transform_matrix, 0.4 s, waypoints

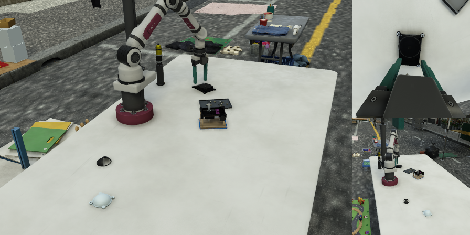R 162 404 806, 0 0 -100, -53 -85 0, 54. Camera 815 -1242 1535, -39 79 -47, 91 42 -4
matrix: 0.849 -0.529 -0.005 0.162 -0.529 -0.849 0.005 0.404 -0.006 -0.001 -1.000 0.806; gripper: 0.054

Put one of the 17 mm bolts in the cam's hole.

matrix: 0.655 -0.756 -0.003 0.258 -0.756 -0.655 0.001 0.288 -0.003 0.002 -1.000 0.840; gripper: 0.012
